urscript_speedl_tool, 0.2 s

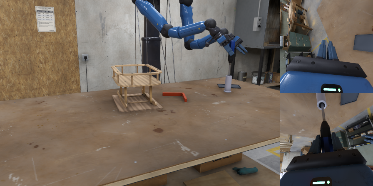R 576 154 1520, 61 78 -17, 27 0 96, 36. L 733 164 1683, 52 57 -63, -63 76 17, 10. Base. Camera 406, 0 26 96, 100 0 0

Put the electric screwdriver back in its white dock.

speedl(in_tool([0.081, -0.001, 0.105, 0.00, 0.00, 0.00]), a=5) # right
rq_move(254) # right
speedl(in_tool([0.000, 0.000, 0.000, 0.00, 0.00, 0.00]), a=5) # left
rq_move(228) # left
set_base([0.000, 0.000, 0.00])
